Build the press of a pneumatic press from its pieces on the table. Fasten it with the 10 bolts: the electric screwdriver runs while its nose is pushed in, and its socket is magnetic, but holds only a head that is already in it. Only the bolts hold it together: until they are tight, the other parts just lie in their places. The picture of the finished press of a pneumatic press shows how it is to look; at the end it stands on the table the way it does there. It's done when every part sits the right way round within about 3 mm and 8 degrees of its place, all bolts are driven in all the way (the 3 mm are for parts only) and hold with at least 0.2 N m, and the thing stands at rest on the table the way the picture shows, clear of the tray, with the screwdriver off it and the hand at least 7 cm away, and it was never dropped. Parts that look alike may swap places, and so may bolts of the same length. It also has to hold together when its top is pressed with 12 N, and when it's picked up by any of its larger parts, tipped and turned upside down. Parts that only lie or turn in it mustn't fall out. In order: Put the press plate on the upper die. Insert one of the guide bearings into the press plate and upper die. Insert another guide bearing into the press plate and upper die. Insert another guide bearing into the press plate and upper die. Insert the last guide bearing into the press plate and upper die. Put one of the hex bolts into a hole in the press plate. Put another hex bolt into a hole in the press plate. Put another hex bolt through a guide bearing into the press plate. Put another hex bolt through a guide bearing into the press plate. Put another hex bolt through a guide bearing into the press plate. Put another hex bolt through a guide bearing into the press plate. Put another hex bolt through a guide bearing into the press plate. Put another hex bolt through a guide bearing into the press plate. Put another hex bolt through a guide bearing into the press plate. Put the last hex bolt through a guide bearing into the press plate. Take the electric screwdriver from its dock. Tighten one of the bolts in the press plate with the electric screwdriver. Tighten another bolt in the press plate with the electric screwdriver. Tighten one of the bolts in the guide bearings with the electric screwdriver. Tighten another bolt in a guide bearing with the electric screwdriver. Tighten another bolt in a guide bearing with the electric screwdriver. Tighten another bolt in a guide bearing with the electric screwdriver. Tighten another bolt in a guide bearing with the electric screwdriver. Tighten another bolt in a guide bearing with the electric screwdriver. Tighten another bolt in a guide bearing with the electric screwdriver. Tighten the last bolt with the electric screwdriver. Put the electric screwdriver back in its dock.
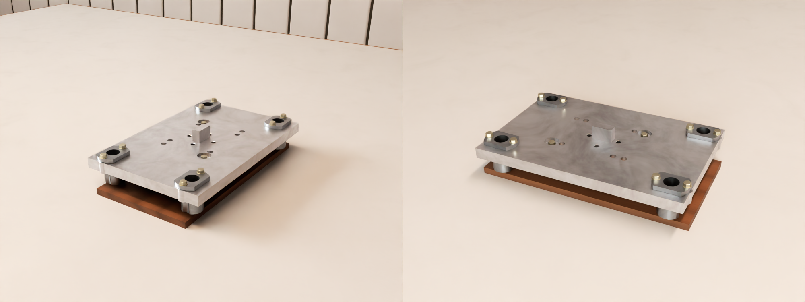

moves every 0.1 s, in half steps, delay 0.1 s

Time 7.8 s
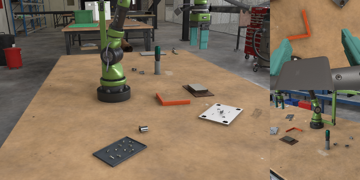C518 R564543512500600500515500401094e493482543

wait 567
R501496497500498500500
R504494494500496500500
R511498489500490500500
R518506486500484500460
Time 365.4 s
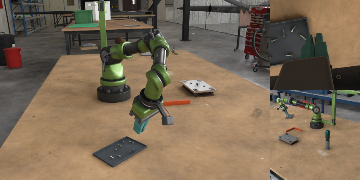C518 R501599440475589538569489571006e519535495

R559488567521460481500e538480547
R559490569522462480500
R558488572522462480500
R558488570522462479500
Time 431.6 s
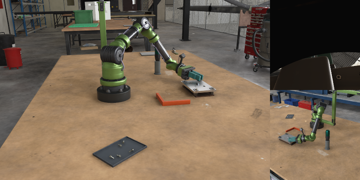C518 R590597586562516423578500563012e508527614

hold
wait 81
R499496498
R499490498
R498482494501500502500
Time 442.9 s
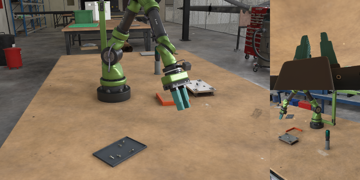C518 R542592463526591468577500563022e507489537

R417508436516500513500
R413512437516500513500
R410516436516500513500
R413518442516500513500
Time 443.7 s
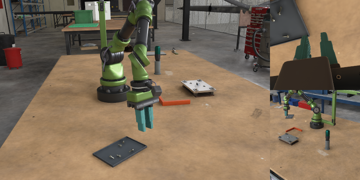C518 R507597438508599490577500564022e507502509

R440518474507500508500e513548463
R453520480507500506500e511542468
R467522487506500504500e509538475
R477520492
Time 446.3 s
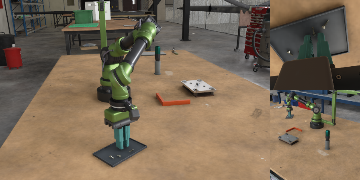C518 R488608429500600500577500564012e513521497

R500504500
R502504499
R500502500
hold
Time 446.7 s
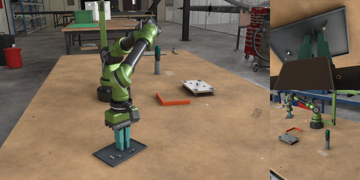C518 R488609429500600500577500564012e514522497

R498500501500500500496
hold
hold
hold
R500500500500500500497
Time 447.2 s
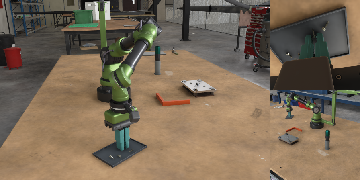C518 R488609429500600500577500564006e514522497

hold
hold
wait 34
R498494501
R498486501
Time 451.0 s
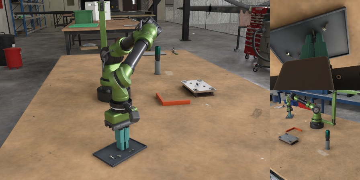C518 R488609429500600500577500564006e514522497

R504478500497504497500
R513470501493506494500
R530466510489510489500
R550466517487516484500
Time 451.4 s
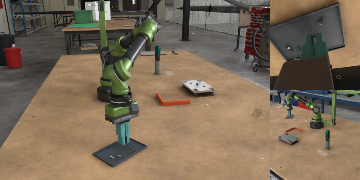C518 R490603430503600496579500561006e513519499

R570470526484520481500
R586474533481520479500
R590480542484518481500
R587482547486518480500
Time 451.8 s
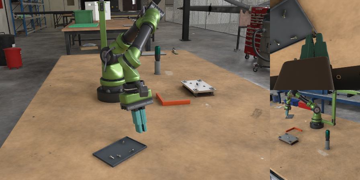C518 R506597436516597482587494550006e517509511

R586482550488516481500
R586482554490514485500
R585484559490512487500e510474580
R582484562490510487500
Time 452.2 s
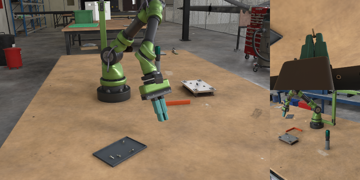C518 R525593448526592471591487540006e520500528

R579488565490508487500
R575492570493506488500
R571492575494504490500
R566490579493504492500
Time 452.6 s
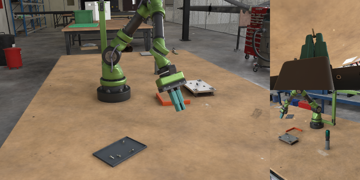C518 R540591461532588464592481536006e519495545

R565490582491504493500e486490579
R563492583491502493500
R556496583490500495500
R553498585488500496500
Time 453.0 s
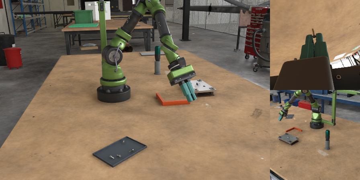C518 R554589479536583457591478534006e515493561

R548498589486498497500
R542496591485496495500
R540496592483496496500e479526594
R537498593481496497500e487558625
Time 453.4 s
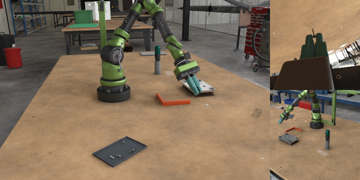C518 R566588501540576448590479538006e510493576

R531500595477494496500
R524502594475494497500e462614650
R517500575477494496500
R510500552483496496500e463580575
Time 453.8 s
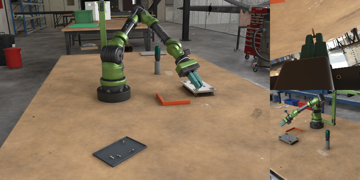C518 R572588521544564437588485546006e504511607

R505502530490498497500e476526527
R505502513e491494499
Re498490494
R500500500500500500500e499496498
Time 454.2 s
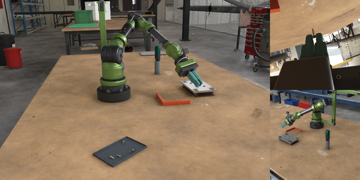C518 R573588527546559434587486548006e498520616

hold
hold
hold
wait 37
R500496500e499492496
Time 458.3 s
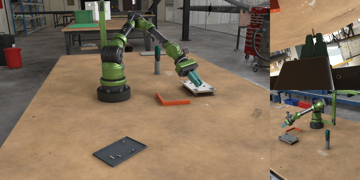C518 R573588527546559434587486548006e498520615

R499490498e497484493
R498488501504496505500
R499490503508492510500
R500492506512488515500
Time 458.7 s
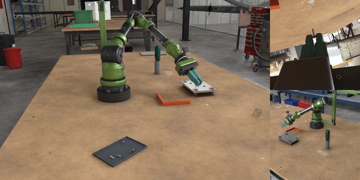C518 R573587527546561435586487549006e498516613

R502494510518482519500
R501496513524474523500e494404403
R500498515529466525500
R499498520530460522500
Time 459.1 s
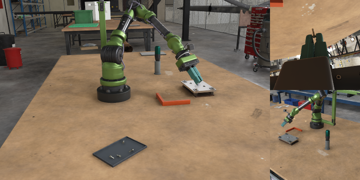C518 R573585528545572447582491557006e497500599

R500496522529456519500
R502498521529456512500
R503498518526456507500
R501498519524458501500
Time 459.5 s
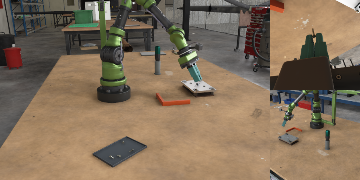C518 R572585532543588478563488577006e495485572

R500498517523460498500
R500500517520460492500
R500502517519460488500
R500502517515462483500
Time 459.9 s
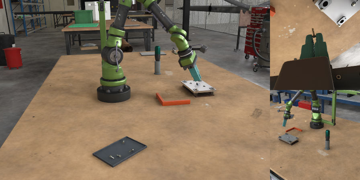C518 R573585537545588512532472590006e495482558

R503502518513464480500
R501504519514464475500
R501506519512464471500
R502506521508466467500
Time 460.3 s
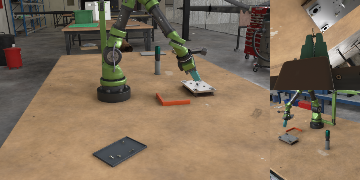C518 R573585540550580532506460592006e500484553

R502504521507470463500
R503504518505472459500
R503506518502476456500
R503508518499478453500
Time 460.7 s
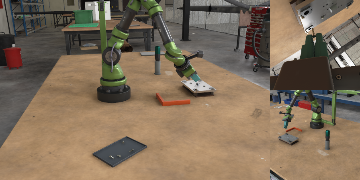C518 R573586545559563550473457586006e508488547

R501510519498482451500
R500512517496486452500e552540473
R500512515495490455500
R500510515495494459500
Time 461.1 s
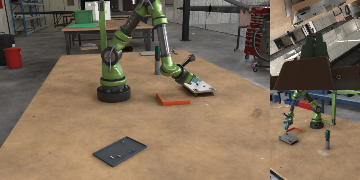C518 R573589549570538560445475580006e518495541

R501510513495496465500
R501510508496498474500
R500512506496498478500
R500512504496498484500
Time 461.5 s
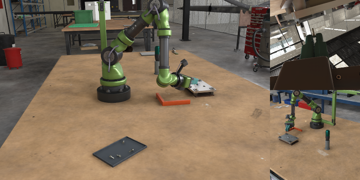C518 R574591552576521562438494578006e526503535

R499514503498500490500
R500514500
R500510500
R500504500
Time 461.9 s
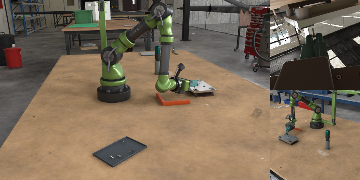C518 R573594552577516562437501578006e529508532

R500502500
hold
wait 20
R501502502
R501504504
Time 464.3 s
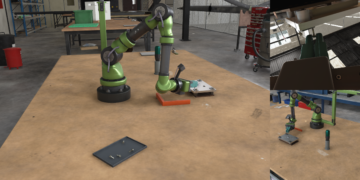C518 R573595552577516562437500578006e530509532

hold
R500502500
R502504499
hold
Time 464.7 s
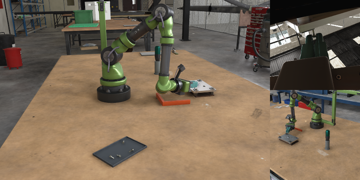C518 R574595553577516562437500578006e530509532

hold
R500500500
hold
hold
